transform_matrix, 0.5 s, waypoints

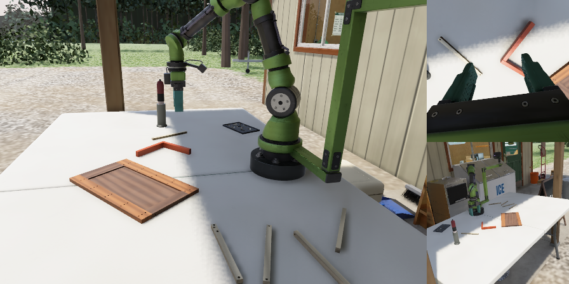R 275 -263 151, -1 1 -100, 6 100 1, 74. Camera 393 787 382, -22 -92 -33, -97 22 2
matrix: -0.998 0.060 -0.010 0.275 0.060 0.998 0.009 -0.263 0.011 0.008 -1.000 0.151; gripper: 0.074

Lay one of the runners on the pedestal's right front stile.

matrix: -0.995 0.100 0.000 0.273 0.100 0.995 0.000 -0.322 0.000 0.000 -1.000 0.059
